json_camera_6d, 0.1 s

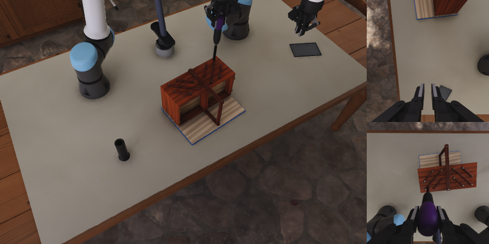R 136 -385 1115, 0 55 83, -87 41 -28, 34. L 478 -379 1205, 0 55 84, -49 -73 48, 14. Camera 1119, 0 -55 -83
{"right": {"position": [0.136, -0.385, 1.115], "rotation": [0.496, 0.726, -0.477, -0.868, 0.413, -0.276], "gripper": 0.034}, "left": {"position": [0.478, -0.379, 1.205], "rotation": [-0.871, 0.413, -0.267, -0.491, -0.729, 0.476], "gripper": 0.014}}

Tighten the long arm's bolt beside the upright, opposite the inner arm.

{"right": {"position": [0.130, -0.354, 1.090], "rotation": [0.496, 0.728, -0.474, -0.868, 0.412, -0.276], "gripper": 0.025}, "left": {"position": [0.478, -0.379, 1.205], "rotation": [-0.871, 0.413, -0.267, -0.492, -0.729, 0.476], "gripper": 0.014}}
